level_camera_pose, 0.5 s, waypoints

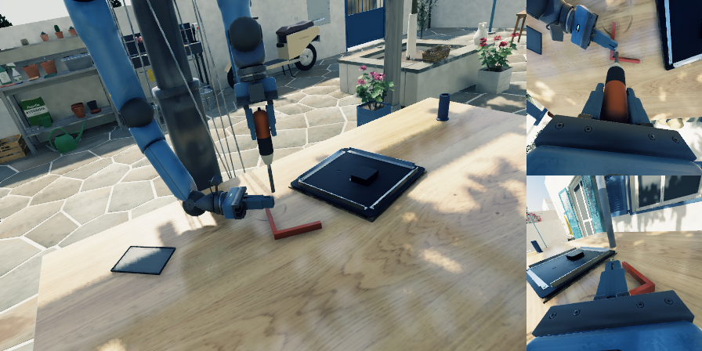R -66 508 753, 98 0 -19, -19 -1 -98, 2. L -48 297 738, 3 97 -24, 99 0 11, 38. Base. Camera 1342, -8 49 87, 99 16 0
R484627438598500481481499402002 L488574434503597476599500511038 B500500500

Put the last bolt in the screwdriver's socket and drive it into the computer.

R481617453600505507509450414003 L488574435503597476599500511029
